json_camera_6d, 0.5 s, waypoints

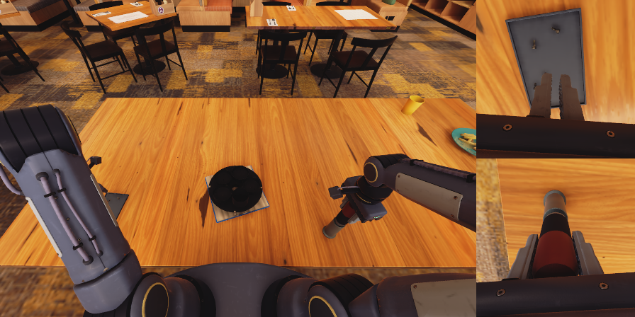R 332 164 587, 7 62 78, -16 -77 62, 37. L -504 162 724, 1 64 77, 95 25 -21, 8. Base. Head 0 50. Camera 728, 0 -64 -77
{"right": {"position": [0.332, 0.164, 0.587], "rotation": [-0.985, 0.168, -0.047, -0.160, -0.768, 0.620], "gripper": 0.037}, "left": {"position": [-0.504, 0.162, 0.724], "rotation": [0.325, -0.730, 0.601, 0.946, 0.247, -0.211], "gripper": 0.008}, "base": [0.000, 0.000, 0.000], "head": [0.001, 0.878]}

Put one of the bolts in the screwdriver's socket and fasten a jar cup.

{"right": {"position": [0.333, 0.164, 0.587], "rotation": [-0.985, 0.166, -0.054, -0.164, -0.767, 0.621], "gripper": 0.001}, "left": {"position": [-0.517, 0.180, 0.747], "rotation": [0.317, -0.733, 0.602, 0.949, 0.244, -0.201], "gripper": 0.009}, "base": [0.000, 0.000, 0.000], "head": [0.000, 0.878]}
